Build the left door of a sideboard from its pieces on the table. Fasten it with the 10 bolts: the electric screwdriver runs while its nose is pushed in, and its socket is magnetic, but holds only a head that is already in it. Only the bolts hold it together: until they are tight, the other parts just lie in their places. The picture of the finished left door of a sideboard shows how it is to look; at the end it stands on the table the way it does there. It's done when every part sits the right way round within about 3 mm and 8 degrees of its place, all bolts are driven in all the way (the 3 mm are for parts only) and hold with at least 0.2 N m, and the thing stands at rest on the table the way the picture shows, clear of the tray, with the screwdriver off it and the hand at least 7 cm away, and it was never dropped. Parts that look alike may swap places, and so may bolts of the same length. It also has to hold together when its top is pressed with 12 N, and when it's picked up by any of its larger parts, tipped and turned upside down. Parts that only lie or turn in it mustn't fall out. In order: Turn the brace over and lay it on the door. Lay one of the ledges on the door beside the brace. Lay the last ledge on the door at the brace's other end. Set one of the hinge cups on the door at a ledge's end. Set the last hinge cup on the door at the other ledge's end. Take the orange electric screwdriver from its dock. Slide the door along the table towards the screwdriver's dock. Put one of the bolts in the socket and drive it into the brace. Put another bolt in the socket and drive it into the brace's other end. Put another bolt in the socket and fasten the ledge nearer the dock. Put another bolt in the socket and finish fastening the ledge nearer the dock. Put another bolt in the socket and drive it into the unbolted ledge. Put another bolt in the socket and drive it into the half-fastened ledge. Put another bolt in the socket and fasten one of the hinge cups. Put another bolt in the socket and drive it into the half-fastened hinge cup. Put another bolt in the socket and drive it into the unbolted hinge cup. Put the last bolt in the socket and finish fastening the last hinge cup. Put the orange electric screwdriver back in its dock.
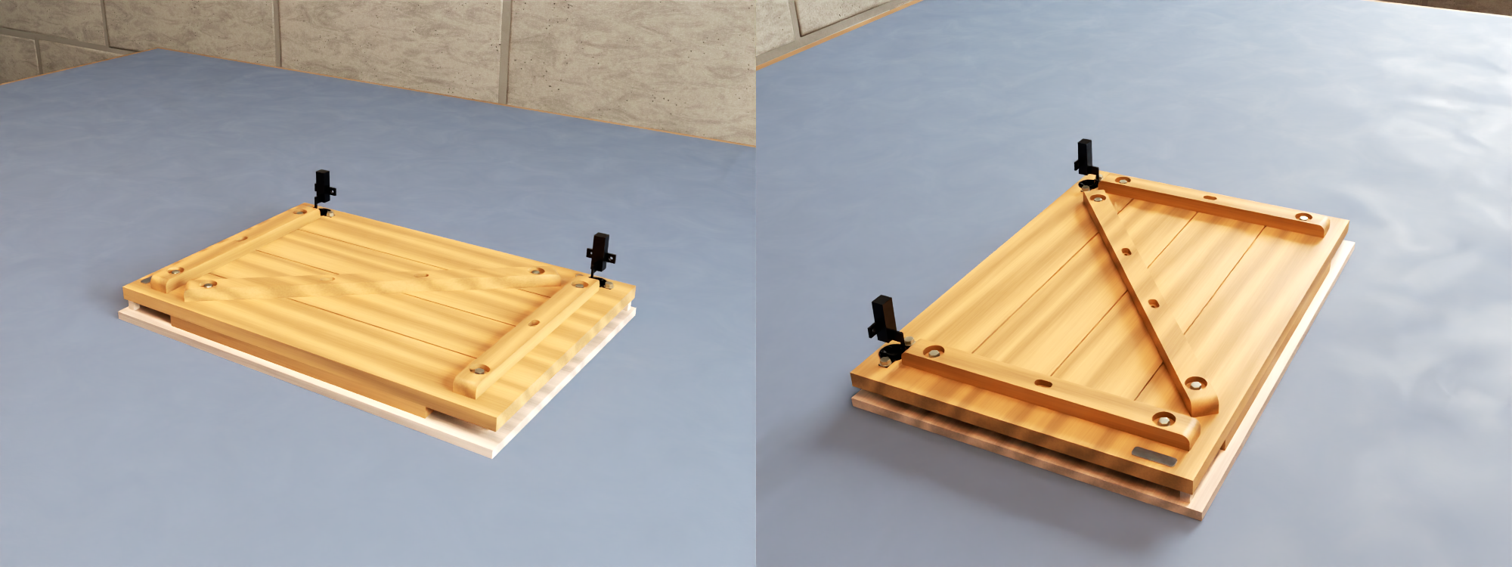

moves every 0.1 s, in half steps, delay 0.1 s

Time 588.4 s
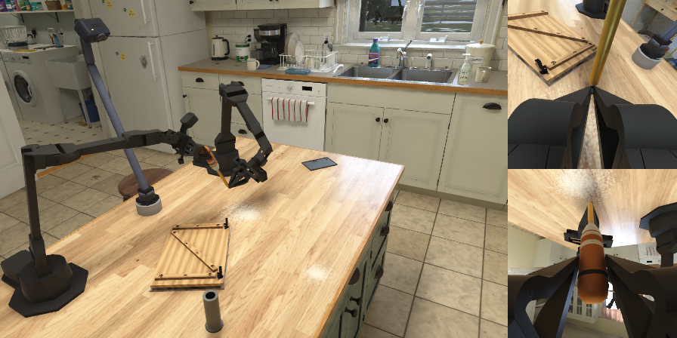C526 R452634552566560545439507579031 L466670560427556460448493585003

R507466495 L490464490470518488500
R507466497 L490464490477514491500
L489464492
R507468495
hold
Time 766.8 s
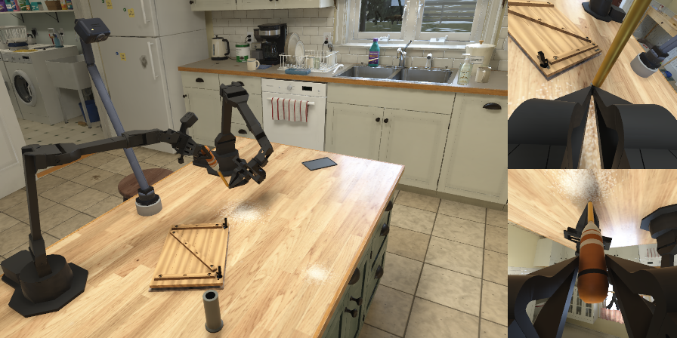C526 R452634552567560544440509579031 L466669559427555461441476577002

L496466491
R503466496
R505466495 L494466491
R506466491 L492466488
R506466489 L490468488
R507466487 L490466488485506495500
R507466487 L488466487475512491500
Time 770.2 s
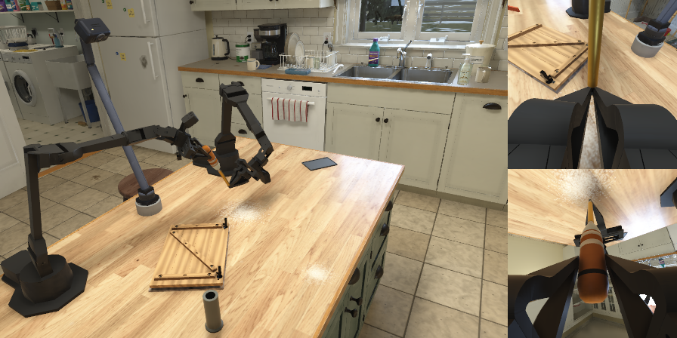C526 R454633551577558527473492596031 L467669559427556461456505590002

R502480502518542504500
R500480502518542504500
R500480502518542504500 L492466490
R500482500518542504500 L492468490
R500482500520542504500
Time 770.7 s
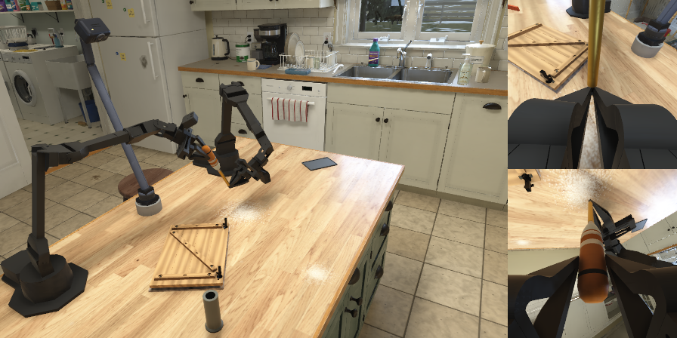C526 R454632551579560509504479598031 L467669559427556461456505589002

R500482500520542504500 L492468488
R500484500518538504500
R500484502516532503500
R498484502512524502500
hold
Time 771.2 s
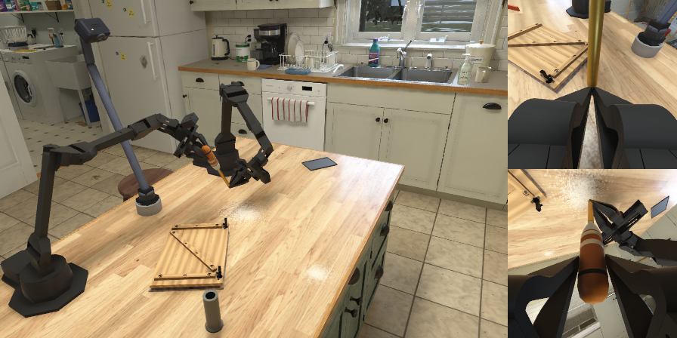C526 R454632550577564495531470590031 L467669559427556461456505589002

hold
hold
hold
hold
hold
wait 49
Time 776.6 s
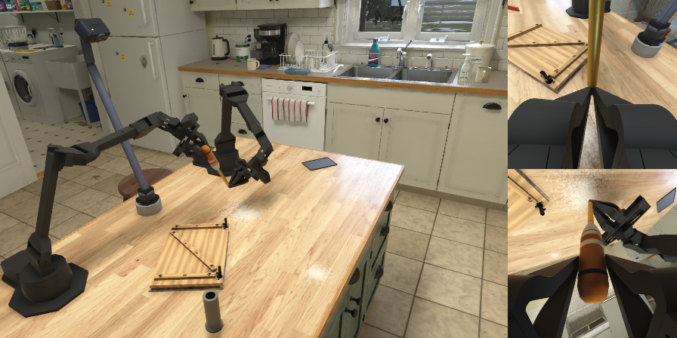C526 R453632550576564492535469588031 L467669559427556461456505590002

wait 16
R500482502503498496500
R501472496501492494500 L493466486
R500464492498482491500 L493462486490502498500
R500464492494472491500 L493462484
R500464492490464488500
R499468494488460487500
R497470493486458487500
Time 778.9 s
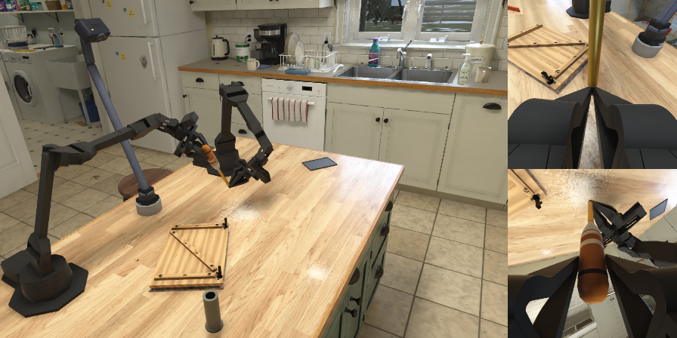C526 R454631550578562501519475595031 L467668559428557461456506590002

R497470493488458487500
R499470494488458487500 L490466490
R499470494488458487500
R499470494488458487500 L492466490
R499470494488460487500
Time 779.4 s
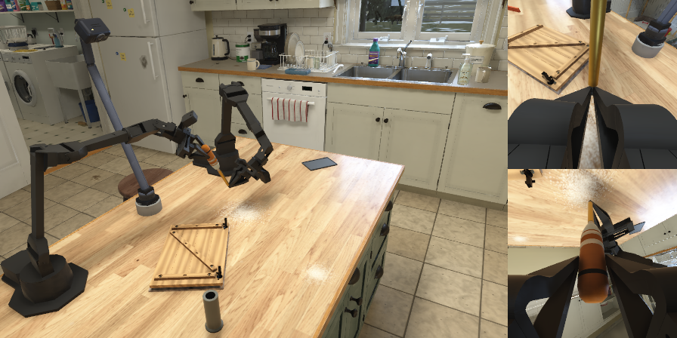C526 R453632551579559518487488598031 L467668559428557461456506590002

R499470494488460487500
R499470494488460487500
R499470494488460487500 L491466492
R499472494490460490500
R502472492490462490500
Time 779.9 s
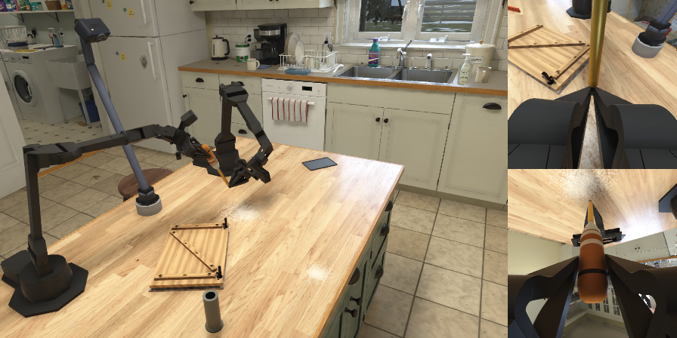C526 R453632552574558534457502590031 L467668559428557461456506590002

R502470492494468491500
R502470492498476491500
hold
hold
hold
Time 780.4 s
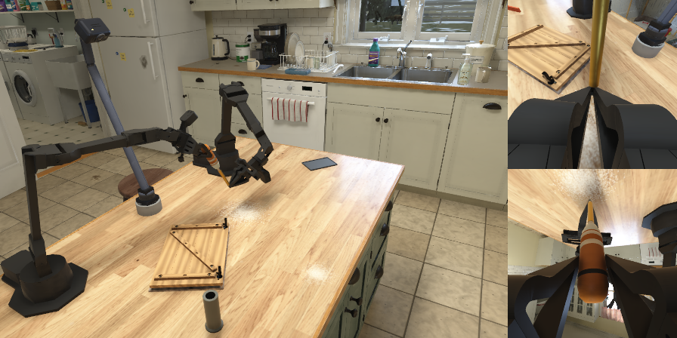C526 R453632552568559544440509579031 L467668559428557461456506589002

hold
hold
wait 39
R496462491504500493500 L493476493
R484446487 L499494496496500499500
R466438475 L504506499498498500500
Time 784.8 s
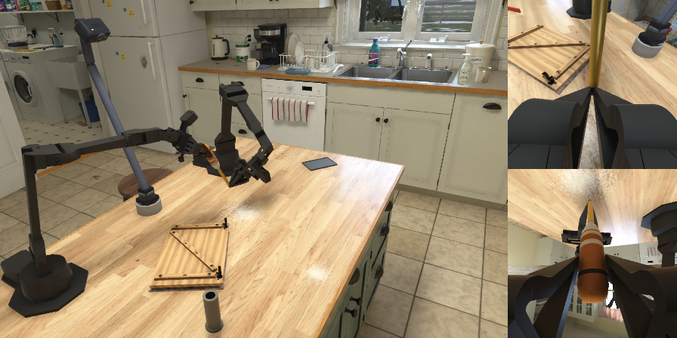C526 R453632551567559544440509579031 L467668559428557461456506590002

R439436457504500491500 L506510499
R416438440 L514512503
R398448430 L525510509500500500500
R401456435 L540512516511490508500
R424464452 L554512525534470523500
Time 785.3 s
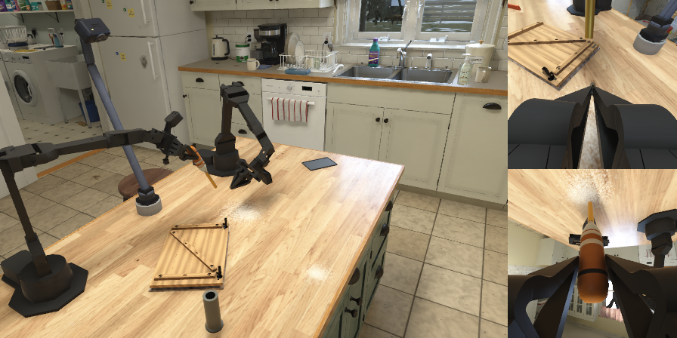C526 R438629541568559543440510580031 L470671560428557461455504589002

R470470486 L547508520545460530500
R529472526 L513502509534468523500
R572474556 L475492495516486511500
R595482566505500495500 L456480487
R588488559505500497500 L458470483
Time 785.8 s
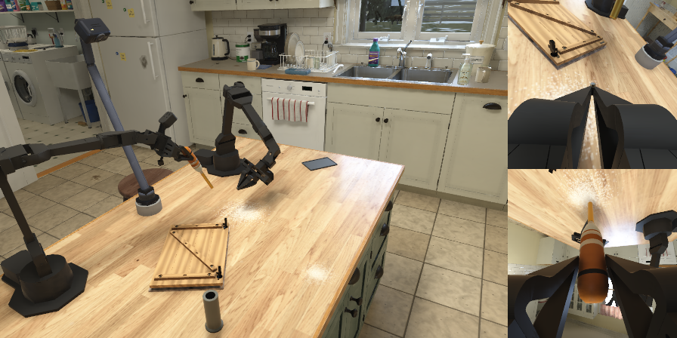C526 R442630544568558544440510579031 L472673562427555460441478577002

R573490543 L474466487
R553486531 L486466491
R534482521 L493470493
R520476514503500495500 L495470493
R513472509 L495472493
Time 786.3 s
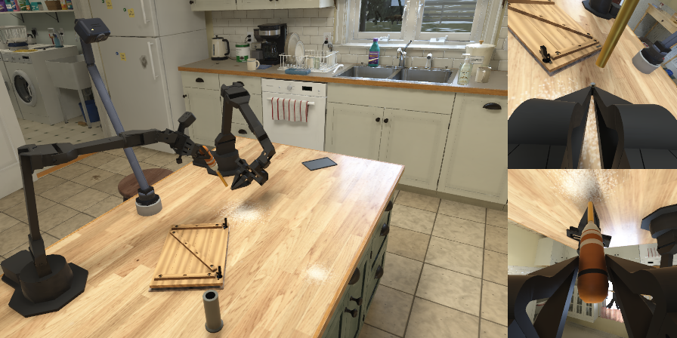C526 R452633551568559544440509580031 L468672561427555461441477578002

R509470506 L495472493
R507470507
hold
R501464504506500493500
R499462504
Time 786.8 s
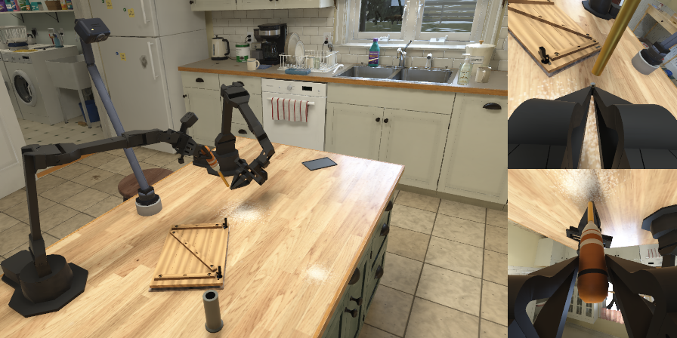C526 R453634551567560543440510580031 L468671560426555461441477577002

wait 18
R500462502
hold
hold
hold
L499474494
L498472491
L496470491
L494468489
L497466487
L498464487
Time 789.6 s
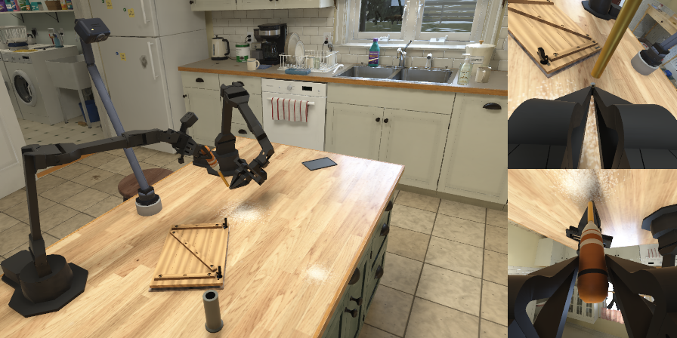C526 R453634551567560543440510580031 L467671560426555461441476577002

L501464486
L500464488
L498464487
hold
hold
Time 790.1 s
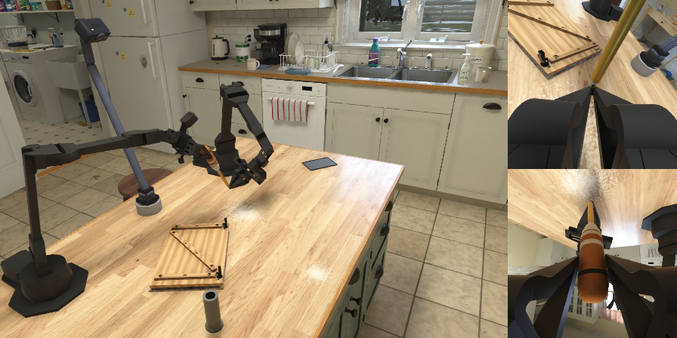C526 R453634551567560543440510580031 L467670559426555461441476577002

L500466490
hold
L500464490
hold
L498466489
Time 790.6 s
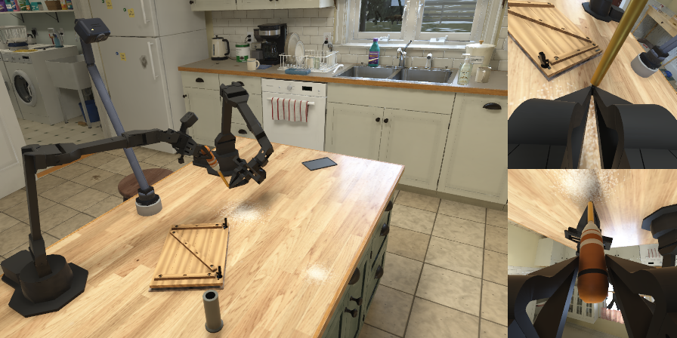C526 R453634551567560544440510580031 L467669559427555461441476577002

R500460500
R500462498 L496468491
R503462496 L494468489
R506462493 L492468488
R506462489
R508462489 L490468488483506492500
R508462489 L488468487476512489500
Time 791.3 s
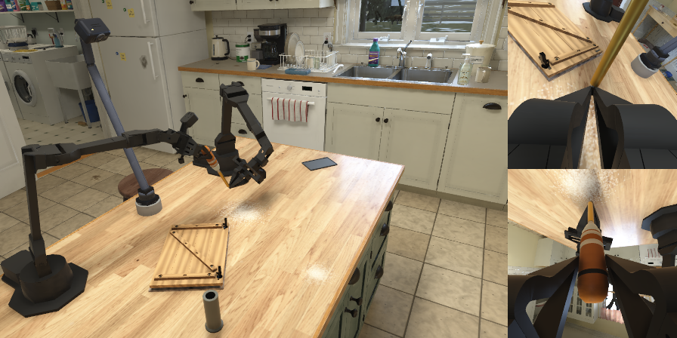C526 R453634551567560544440509579031 L467669559427556461440476577002

L488468489466518485500
L488468489465522483500
R505462495 L487468491463524482500
R503462496 L487466493465522483500
R502460498 L489466492470518486500
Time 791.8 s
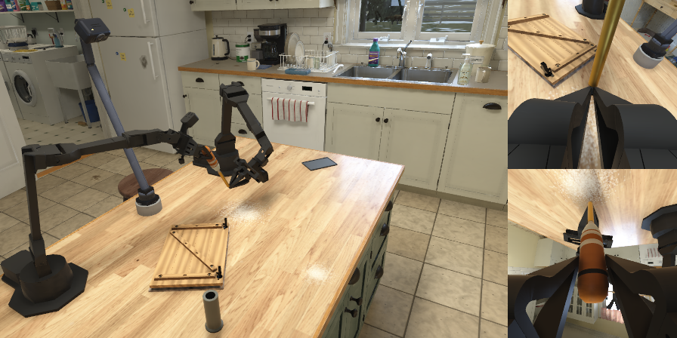C526 R453634551567560544440509579031 L467669558427556460449496586002

R502460502 L491466492478514489500
hold
L491466492487506495500
hold
hold
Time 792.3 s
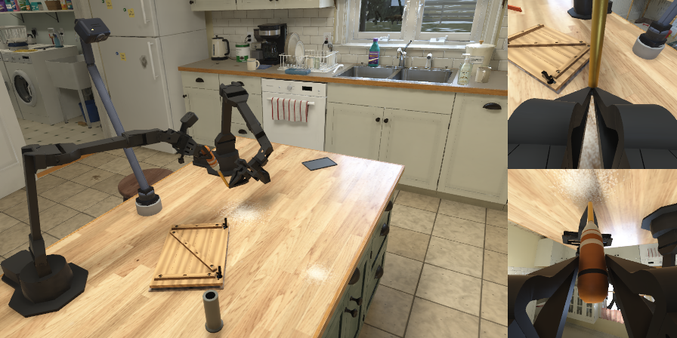C526 R453633551567560544440509580031 L467669558427556460455505589002

hold
hold
hold
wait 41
R504466499506504493500
R506474499507510495500 L491468492
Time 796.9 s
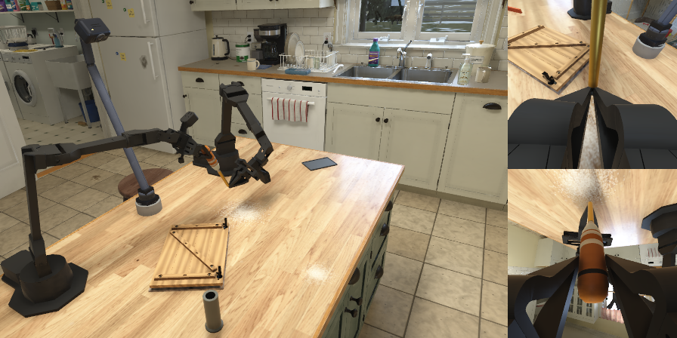C526 R453633551567560544441509580031 L467668558427556460455506589002

R508478500511520498500 L494468491492500498500
R508478500512530500500
R508478502516538501500
R506478499516540499500 L492468490
R504478501516542499500
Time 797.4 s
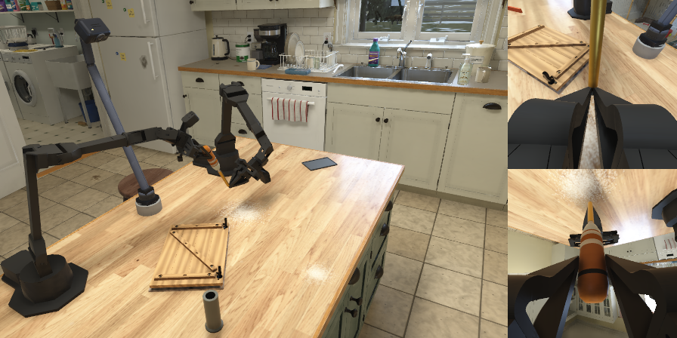C526 R454633551573559535457500590031 L467668558428556460455505589002

R504478501516542499500
R504478501516542501500
R504478501518542502500
R504478501518542502500
R504478499518542502500
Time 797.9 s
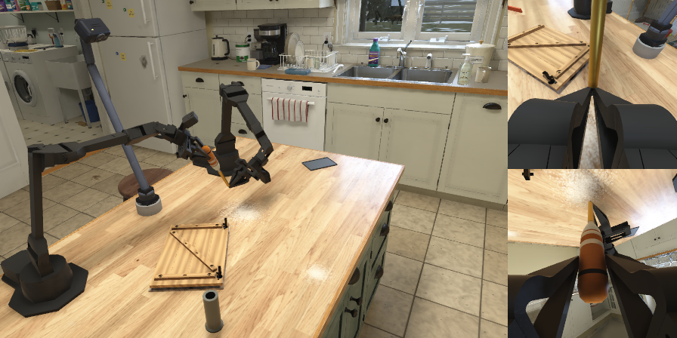C526 R454632551579559516490486599031 L467668558428556460455505589002

R504478499518542502500
R505478497520542502500
R503480496520542504500 L492466490
R503480496520542504500
R500480498518540504500 L492466488490502498500
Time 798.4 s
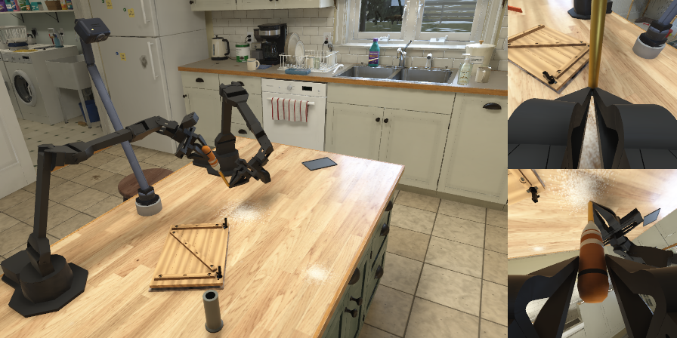C526 R454632550578562500521474594031 L467668558428556460455505589002

R500482498516534501500
R500482500512524500500
hold
hold
hold
